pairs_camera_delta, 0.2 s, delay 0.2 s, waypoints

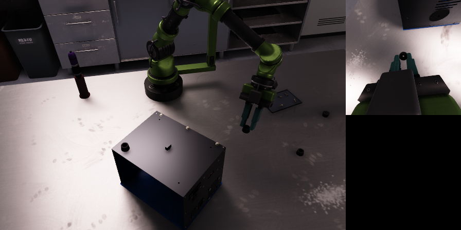R 239 29 933, -23 92 30, -84 -35 42, 21. Camera 1587, -4 -72 -69

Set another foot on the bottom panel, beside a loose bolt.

position x=-62 y=+7 z=-76 rotation rx=+0.7 ry=+12.9 rz=+12.8 grip=-20
